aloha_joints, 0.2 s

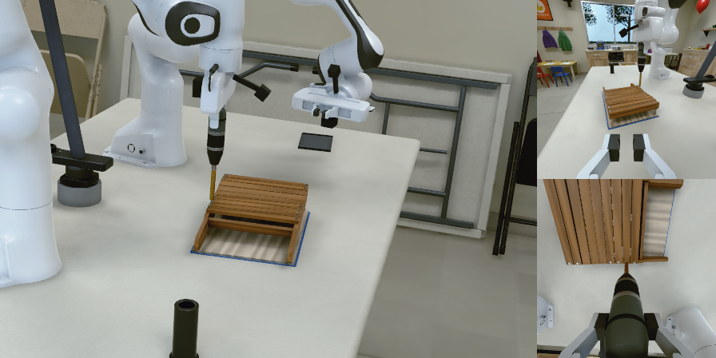R joints 23 -17 27 148 10 48 35, 333 -39 255, 0 0 -100, 11 -99 0, 37. L joints -52 29 30 126 49 93 31, 488 343 194, -20 -98 -7, -98 20 0, 14. Camera 830 -1692 751, -21 92 -34, 97 25 8
[-0.914, 0.510, 0.529, 2.204, 0.854, 1.628, 0.538, 0.17, 0.404, -0.304, 0.465, 2.584, 0.182, 0.835, 0.613, 0.46]

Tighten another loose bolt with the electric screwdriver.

[-0.914, 0.510, 0.529, 2.204, 0.854, 1.628, 0.539, 0.17, 0.404, -0.303, 0.465, 2.586, 0.182, 0.832, 0.614, 0.02]
